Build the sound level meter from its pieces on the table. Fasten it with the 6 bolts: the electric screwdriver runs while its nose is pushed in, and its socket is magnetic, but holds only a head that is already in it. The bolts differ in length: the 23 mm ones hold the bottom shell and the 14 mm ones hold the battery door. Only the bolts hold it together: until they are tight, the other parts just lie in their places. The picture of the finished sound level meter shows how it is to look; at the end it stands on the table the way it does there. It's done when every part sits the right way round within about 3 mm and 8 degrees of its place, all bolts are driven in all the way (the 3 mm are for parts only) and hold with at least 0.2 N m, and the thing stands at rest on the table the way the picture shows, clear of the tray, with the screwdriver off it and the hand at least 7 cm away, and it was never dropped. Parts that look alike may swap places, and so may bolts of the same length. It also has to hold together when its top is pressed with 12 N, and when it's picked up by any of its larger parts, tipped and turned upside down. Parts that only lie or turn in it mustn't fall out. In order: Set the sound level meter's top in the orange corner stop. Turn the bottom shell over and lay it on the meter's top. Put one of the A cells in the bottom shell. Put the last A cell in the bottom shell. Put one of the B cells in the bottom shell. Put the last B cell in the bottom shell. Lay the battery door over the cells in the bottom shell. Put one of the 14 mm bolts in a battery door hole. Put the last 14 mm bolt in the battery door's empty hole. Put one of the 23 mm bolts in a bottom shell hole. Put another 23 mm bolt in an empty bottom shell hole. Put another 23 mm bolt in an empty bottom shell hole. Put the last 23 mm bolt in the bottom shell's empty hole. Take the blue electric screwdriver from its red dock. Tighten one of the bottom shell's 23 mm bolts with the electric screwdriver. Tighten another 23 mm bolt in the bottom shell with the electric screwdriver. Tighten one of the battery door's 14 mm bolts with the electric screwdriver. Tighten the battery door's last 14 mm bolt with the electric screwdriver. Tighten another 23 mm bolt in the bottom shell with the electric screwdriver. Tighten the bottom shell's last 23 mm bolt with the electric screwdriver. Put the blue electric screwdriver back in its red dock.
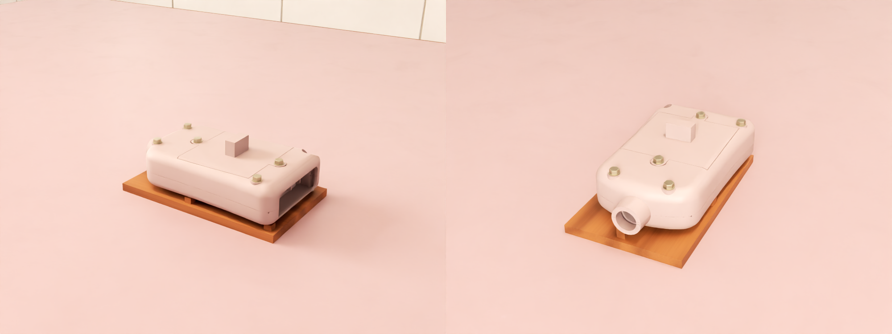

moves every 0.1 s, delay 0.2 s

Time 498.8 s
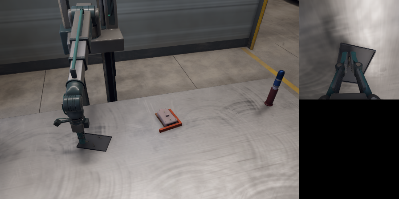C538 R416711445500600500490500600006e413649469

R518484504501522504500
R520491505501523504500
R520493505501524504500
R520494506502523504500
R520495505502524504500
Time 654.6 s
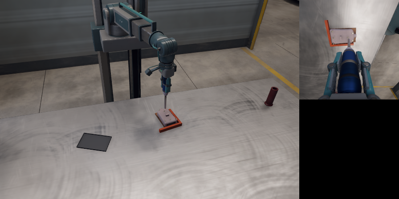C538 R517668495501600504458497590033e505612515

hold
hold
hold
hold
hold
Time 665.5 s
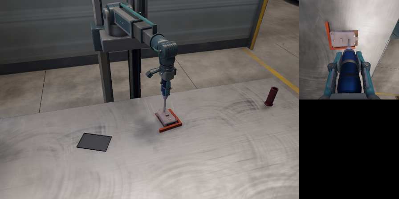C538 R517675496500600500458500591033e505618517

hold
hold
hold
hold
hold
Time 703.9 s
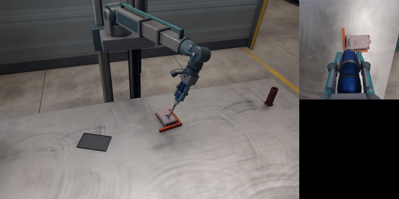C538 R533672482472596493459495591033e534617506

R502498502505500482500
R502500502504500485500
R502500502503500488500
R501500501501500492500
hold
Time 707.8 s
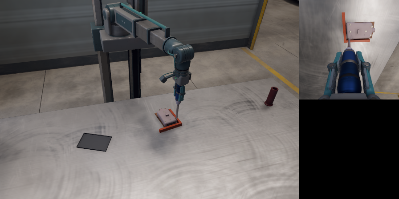C538 R532673482499600500458500591033e520616503

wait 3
R499502500
R499504499501500499500
R499506499
R500506500
R501506500
R501505500
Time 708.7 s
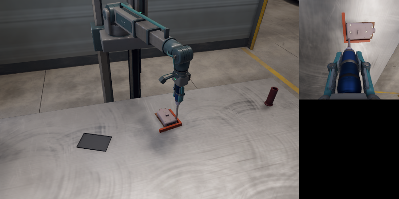C538 R532674482500600501458499591033e519617503

R500506501
R500506501
R500507502
hold
hold
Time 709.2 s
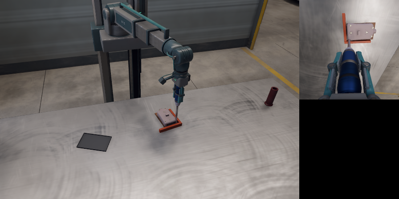C538 R532675482500600500458500591033e519618503

R500508500
hold
R502508501
hold
R500508499500500500500
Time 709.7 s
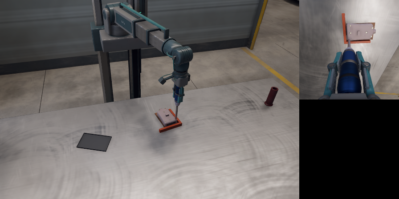C538 R532675483500600500458499591033e519618503

hold
hold
hold
hold
hold
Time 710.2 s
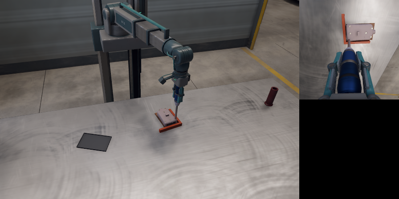C538 R531675483499600501458499591033e519618503

hold
hold
hold
hold
hold
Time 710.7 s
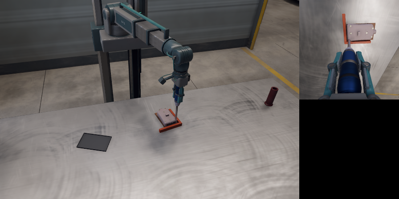C538 R531675483499600500458499591033e519618503

hold
R499509500
hold
R502508502
hold
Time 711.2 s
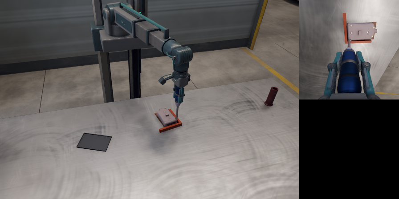C538 R531675482499600499458501591033e519618503

hold
hold
R499509500
hold
hold
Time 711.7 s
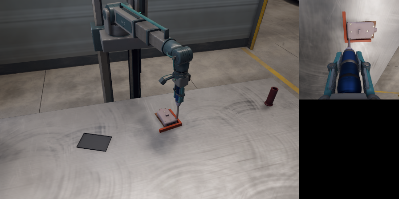C538 R532675482501600499458502591033e519618504

R503508499
hold
hold
hold
R500509502
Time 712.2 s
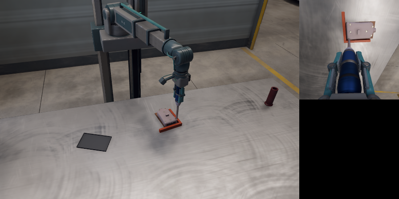C538 R532675482501600500458501591033e519618503

hold
R502508499
hold
hold
hold
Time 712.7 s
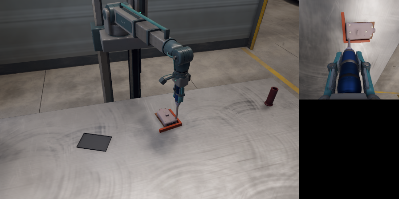C538 R532675482501600501458500591033e519618503

hold
R503509500
hold
hold
R499508500
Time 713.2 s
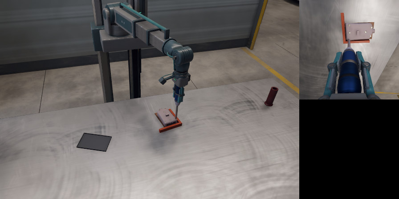C538 R532675483500600501458499591033e519618503

hold
hold
R503509499
hold
R500508498
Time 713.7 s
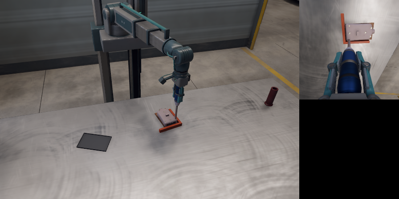C538 R532675483500600501458499591033e519618503

hold
hold
hold
hold
hold
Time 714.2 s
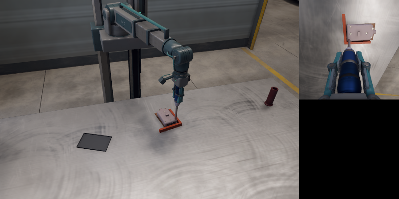C538 R531675483498600500458499591033e520618503

hold
hold
hold
hold
hold
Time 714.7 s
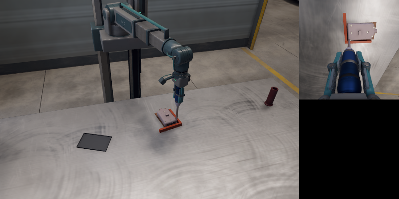C538 R531675482499600499458500591033e519618503

R501509498
hold
hold
R500508502
hold
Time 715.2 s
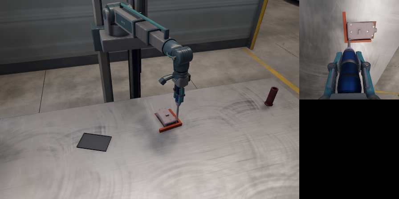C538 R532675482500600499458501591033e519618504

hold
hold
hold
hold
hold
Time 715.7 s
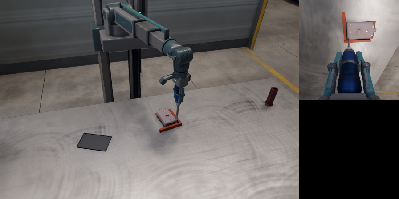C538 R532675482501600499458501591033e519618504

hold
hold
hold
hold
hold
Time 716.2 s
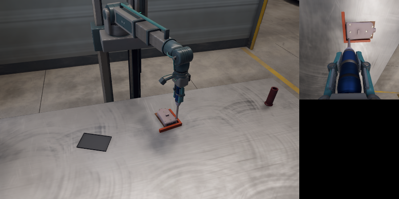C538 R532675482501600500458501591033e519618503

R502509501
hold
hold
R500508499
hold
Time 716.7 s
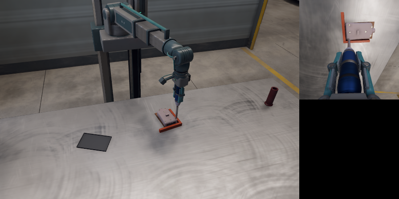C538 R532675482501600501458500591033e519618503

hold
hold
R502509498
hold
hold
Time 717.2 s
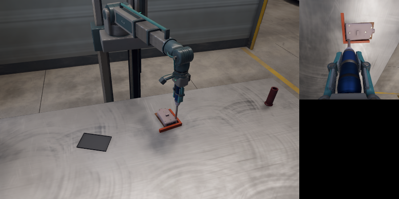C538 R532675483500600501458499591033e519618503

hold
hold
hold
hold
hold
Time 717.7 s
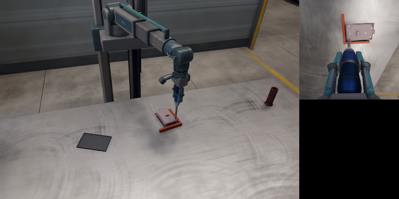C538 R532675483499600501458499591033e519618503

R499508500
hold
hold
hold
R501509498
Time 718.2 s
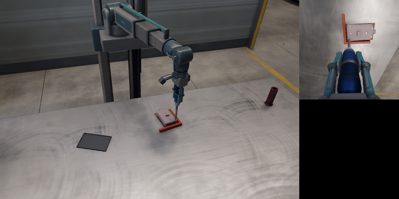C538 R531675483499600501458499591033e519618503

hold
hold
hold
hold
hold
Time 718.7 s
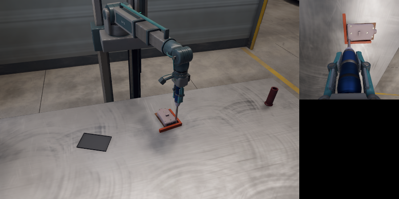C538 R531675482498600500458500591033e520618503

hold
R499508499
hold
hold
hold
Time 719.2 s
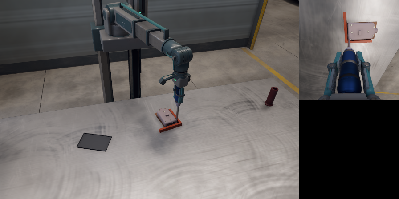C538 R531675482500600498458501591033e519618504

hold
hold
hold
hold
hold
